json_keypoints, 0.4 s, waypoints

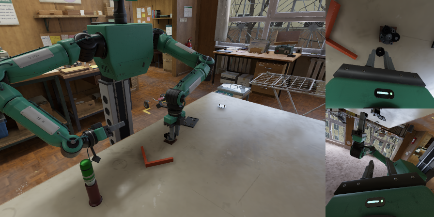R 398 -307 184, 0 100 -1, -87 -1 -50, 37. L 525 -77 73, 0 1 -100, 1 100 1, 25. Base. Camera 1014 -663 602, -62 64 -45, 72 69 -2
{"right": {"points": [398.1, -426.6, 184.9, 422.4, -306.4, 197.7, 373.3, -306.8, 169.4]}, "left": {"points": [525.5, -77.8, 192.9, 525.6, -54.6, 73.1, 525.1, -99.4, 72.7]}, "base": [0.0, 0.0, 0.000]}

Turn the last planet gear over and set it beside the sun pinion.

{"right": {"points": [398.0, -426.5, 184.8, 422.4, -306.4, 197.8, 373.3, -306.7, 169.3]}, "left": {"points": [546.4, -83.1, 193.4, 541.4, -73.4, 73.5, 551.4, -91.0, 73.3]}}
